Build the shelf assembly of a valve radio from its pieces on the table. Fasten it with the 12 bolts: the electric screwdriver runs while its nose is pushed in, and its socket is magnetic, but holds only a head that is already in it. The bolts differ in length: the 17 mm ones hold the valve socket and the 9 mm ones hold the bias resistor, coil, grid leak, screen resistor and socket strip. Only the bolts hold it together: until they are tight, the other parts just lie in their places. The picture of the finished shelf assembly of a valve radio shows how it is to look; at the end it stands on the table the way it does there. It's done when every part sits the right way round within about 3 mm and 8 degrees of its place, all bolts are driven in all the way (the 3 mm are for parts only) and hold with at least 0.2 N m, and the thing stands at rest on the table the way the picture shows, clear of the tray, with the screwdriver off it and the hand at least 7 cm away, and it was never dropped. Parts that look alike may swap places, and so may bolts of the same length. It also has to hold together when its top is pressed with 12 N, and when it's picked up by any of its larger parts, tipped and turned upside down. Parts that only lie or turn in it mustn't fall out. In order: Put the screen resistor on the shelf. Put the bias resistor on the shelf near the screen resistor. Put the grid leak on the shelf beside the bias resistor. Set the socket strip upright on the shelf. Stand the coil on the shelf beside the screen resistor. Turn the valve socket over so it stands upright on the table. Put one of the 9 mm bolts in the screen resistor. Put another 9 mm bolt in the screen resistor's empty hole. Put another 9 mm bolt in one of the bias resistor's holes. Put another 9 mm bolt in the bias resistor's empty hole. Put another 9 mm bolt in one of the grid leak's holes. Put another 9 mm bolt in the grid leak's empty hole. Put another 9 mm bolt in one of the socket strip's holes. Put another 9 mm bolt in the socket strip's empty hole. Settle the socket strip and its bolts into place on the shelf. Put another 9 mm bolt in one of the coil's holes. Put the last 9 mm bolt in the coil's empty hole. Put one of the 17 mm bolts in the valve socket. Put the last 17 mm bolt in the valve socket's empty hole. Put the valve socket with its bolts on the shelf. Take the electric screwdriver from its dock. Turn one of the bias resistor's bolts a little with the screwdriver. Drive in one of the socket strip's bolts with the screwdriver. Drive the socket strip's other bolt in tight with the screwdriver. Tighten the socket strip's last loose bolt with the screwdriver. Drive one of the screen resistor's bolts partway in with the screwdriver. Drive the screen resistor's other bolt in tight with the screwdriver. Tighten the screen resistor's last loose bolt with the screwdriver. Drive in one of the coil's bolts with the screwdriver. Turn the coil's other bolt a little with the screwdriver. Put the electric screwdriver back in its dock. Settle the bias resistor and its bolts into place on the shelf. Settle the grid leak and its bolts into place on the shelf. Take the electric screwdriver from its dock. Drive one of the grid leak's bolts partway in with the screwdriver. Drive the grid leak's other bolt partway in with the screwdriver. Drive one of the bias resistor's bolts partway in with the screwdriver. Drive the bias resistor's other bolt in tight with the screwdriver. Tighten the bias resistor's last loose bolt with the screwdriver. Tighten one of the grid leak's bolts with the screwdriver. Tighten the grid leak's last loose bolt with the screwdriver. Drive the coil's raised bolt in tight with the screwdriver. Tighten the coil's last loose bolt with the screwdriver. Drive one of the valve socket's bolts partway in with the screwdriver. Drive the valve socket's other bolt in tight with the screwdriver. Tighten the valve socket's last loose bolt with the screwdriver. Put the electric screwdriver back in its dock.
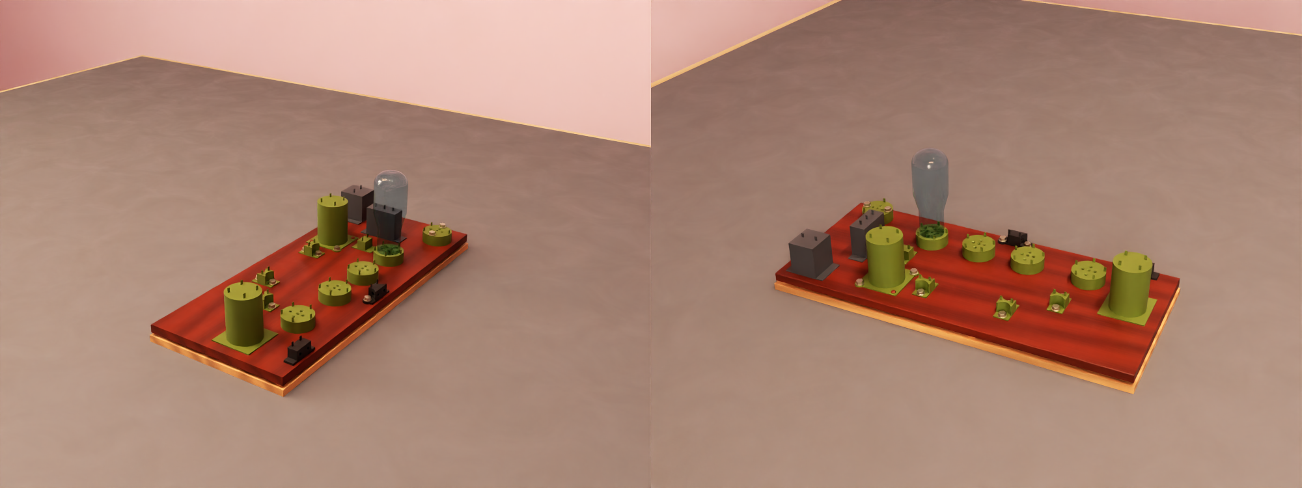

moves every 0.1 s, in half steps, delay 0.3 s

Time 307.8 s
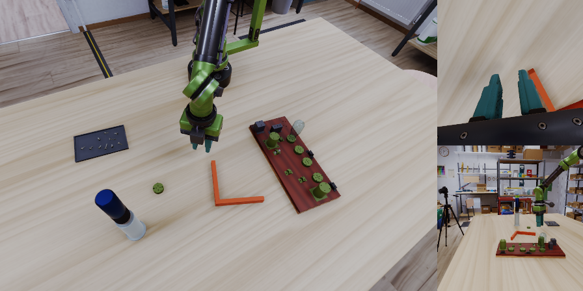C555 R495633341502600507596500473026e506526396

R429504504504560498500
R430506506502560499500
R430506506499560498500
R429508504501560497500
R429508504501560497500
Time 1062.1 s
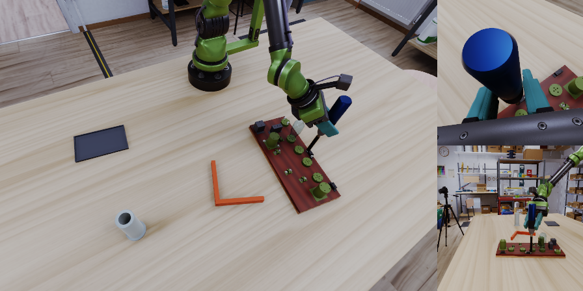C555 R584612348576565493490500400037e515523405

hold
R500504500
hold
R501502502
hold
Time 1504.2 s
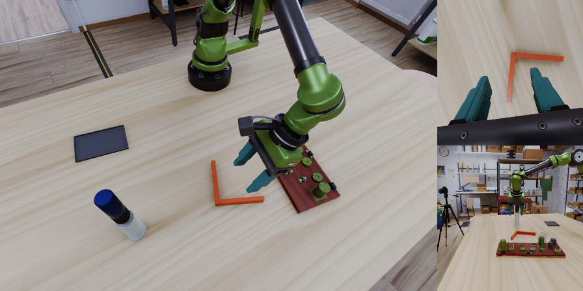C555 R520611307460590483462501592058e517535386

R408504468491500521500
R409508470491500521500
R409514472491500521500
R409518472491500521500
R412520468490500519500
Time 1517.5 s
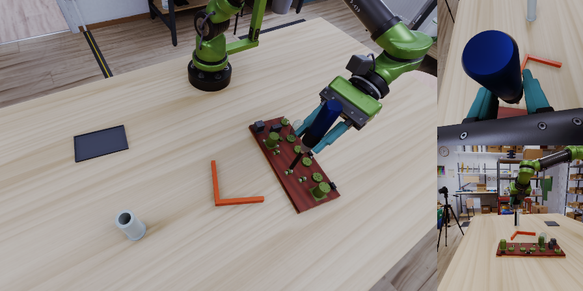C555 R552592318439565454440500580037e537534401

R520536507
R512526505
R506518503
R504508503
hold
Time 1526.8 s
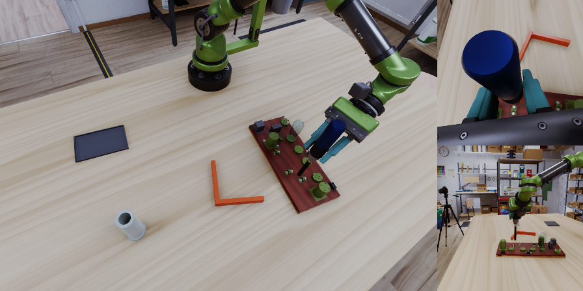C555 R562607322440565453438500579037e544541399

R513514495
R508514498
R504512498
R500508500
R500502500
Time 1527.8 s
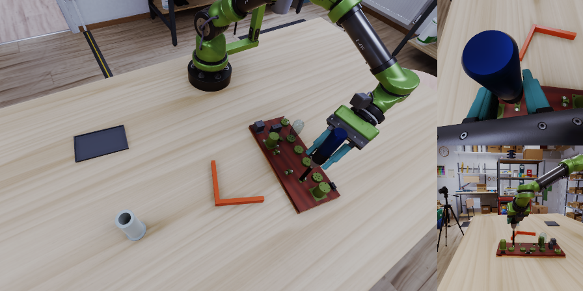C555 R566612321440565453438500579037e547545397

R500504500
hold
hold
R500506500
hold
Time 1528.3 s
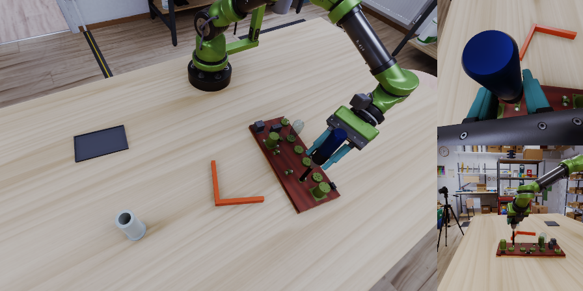C555 R566612321440565453438500579037e547545397

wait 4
Re514502517
hold
hold
R498508501
R498510501
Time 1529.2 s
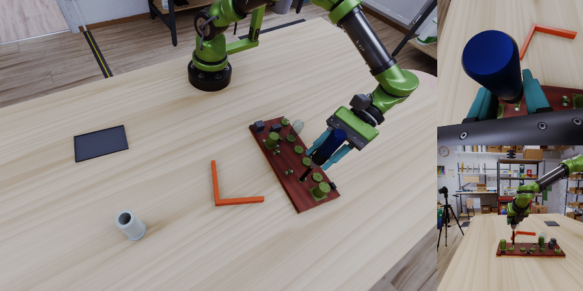C555 R566613321440565453438500579037e548545398

R498510501
R500510500
hold
hold
hold
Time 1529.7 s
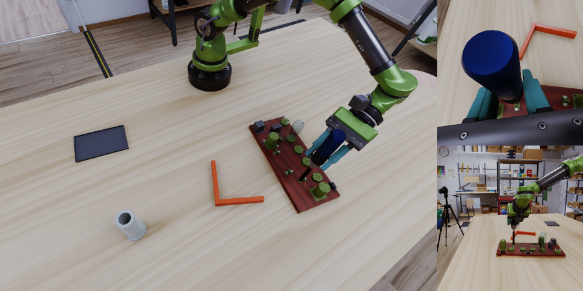C555 R566613321440565453438500579037e549546399

hold
hold
hold
hold
hold
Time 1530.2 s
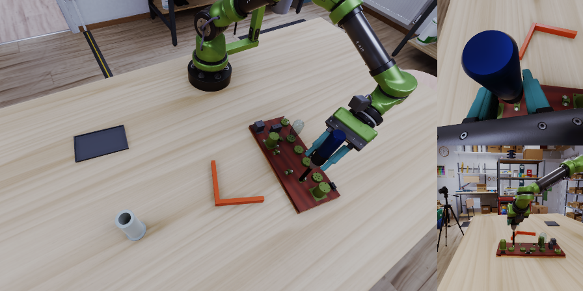C555 R566613321440565453438500579037e549546399

hold
hold
hold
hold
hold
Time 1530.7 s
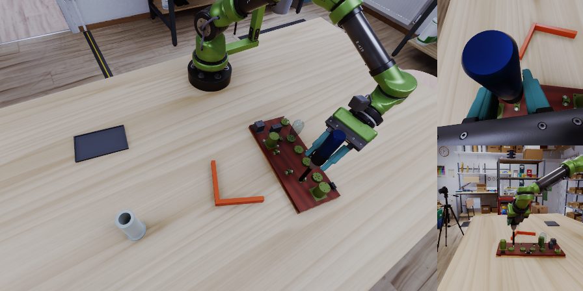C555 R566613321440565453438500579037e549546399

hold
R500502500
R500500500
R500500500
R500500500
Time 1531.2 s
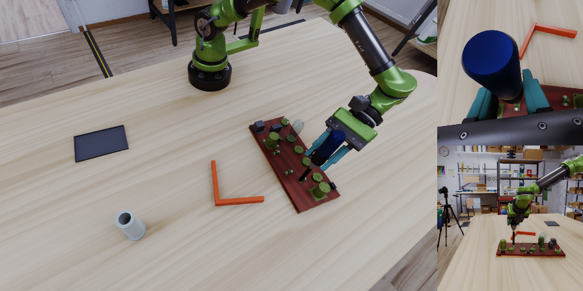C555 R566614321440565453438500579037e549546399

hold
hold
hold
hold
Re511502512
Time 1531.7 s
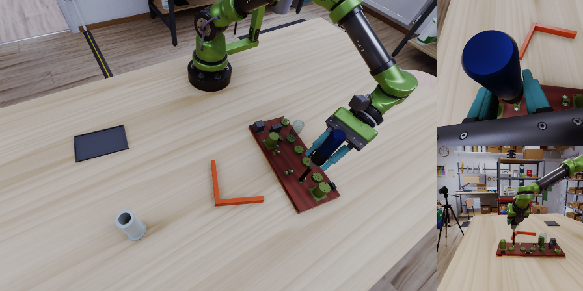C555 R566613321440565453438500579037e549546399

hold
hold
hold
hold
hold
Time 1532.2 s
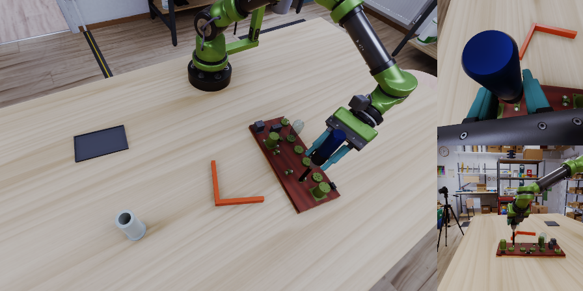C555 R566613321440565453438500579037e551546400

hold
hold
hold
hold
hold
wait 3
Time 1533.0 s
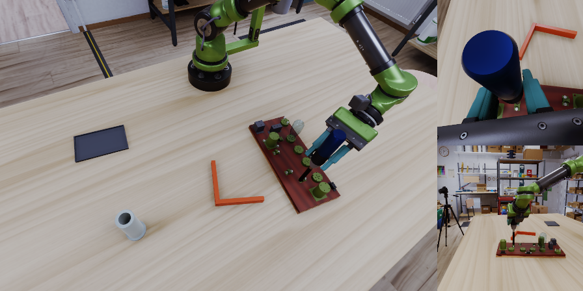C555 R566613321440565453438500579037e551546400

hold
hold
hold
hold
hold
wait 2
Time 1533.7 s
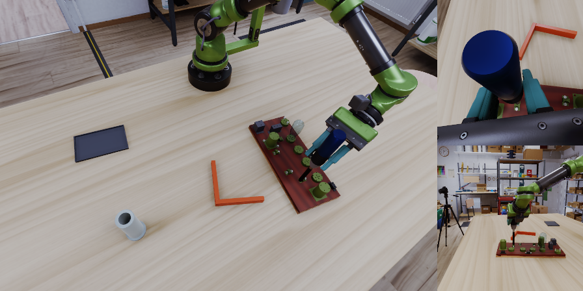C555 R566613321440565453438500579037e551546400

hold
hold
hold
hold
hold
R500490500
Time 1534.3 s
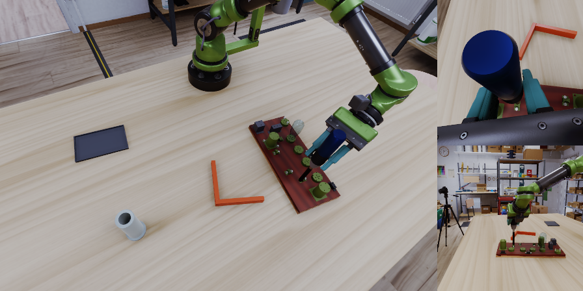C555 R566613321440565453438500579037e551546400

R498480501
R498464501
R497460504
R498476508500498500500
R497498511503498501500
R498504508
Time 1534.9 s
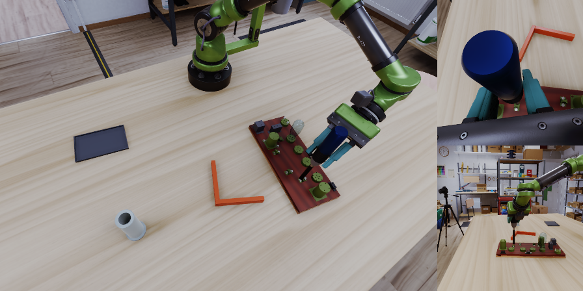C555 R565610321440565453438500579036e550544401

hold
hold
hold
hold
hold
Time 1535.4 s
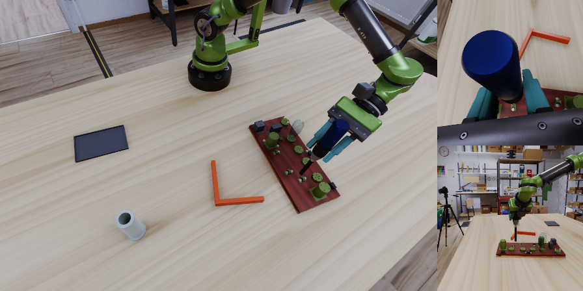C555 R565607323441566453437499578036e548542402

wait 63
R504500500
R512504498
R520508496
R521512497
R519514497
R511514499
R504512500
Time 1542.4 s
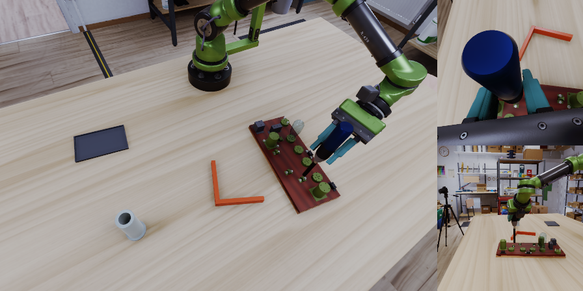C555 R568609322441566453438499578036e550544402

R500506500
R500504500
R500502500
R500502500
R500502500
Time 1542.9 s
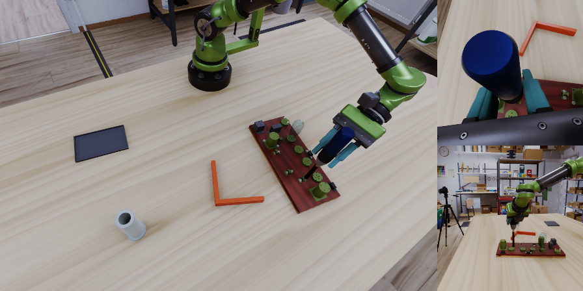C555 R569612322441566453437499578036e552547400

R498502501
hold
R500500500
R500502500
hold
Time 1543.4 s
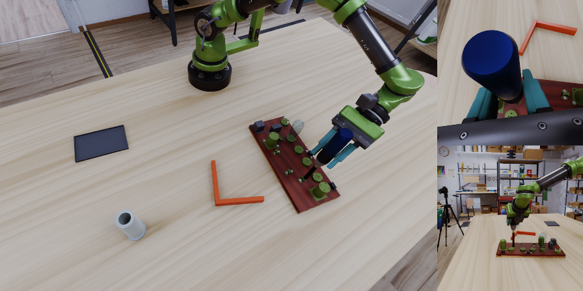C555 R569613322441566453437499578036e552547400

hold
hold
hold
hold
hold
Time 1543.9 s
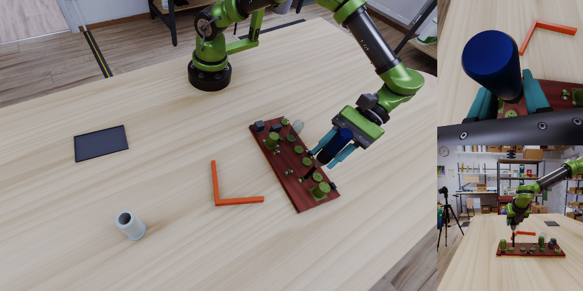C555 R569613322441566453437499578036e552547400

hold
R500504500
R500506500
R500506500
R500508500
hold
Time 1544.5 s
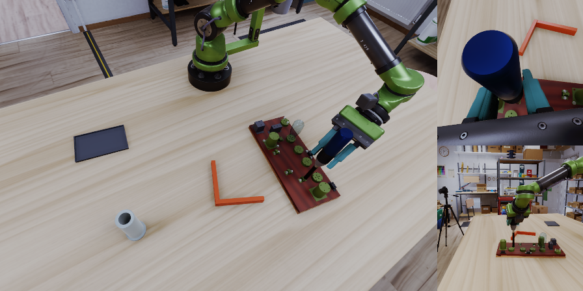C555 R569613322441566453437499578036e552547400

R500508500
hold
hold
hold
hold
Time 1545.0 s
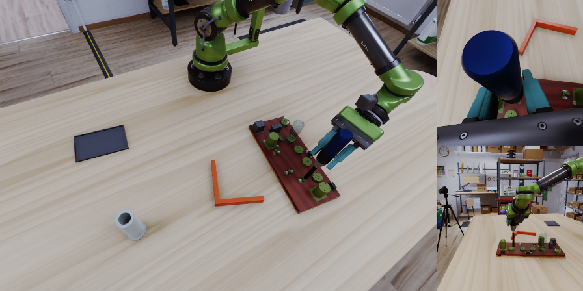C555 R569613322441566453437499578036e552548400

hold
hold
hold
hold
hold
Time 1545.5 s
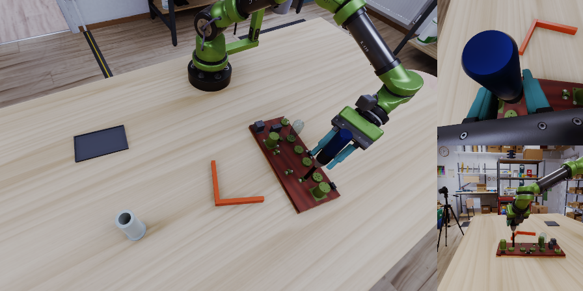C555 R569614322441565453437499578036e552548400

hold
hold
hold
hold
R498502501
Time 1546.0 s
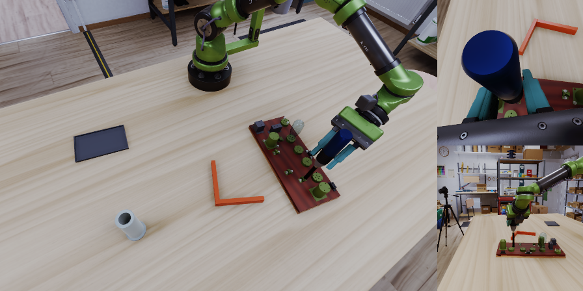C555 R569614322441565453437499578036e552548400

R498498501
hold
R500500500
hold
hold
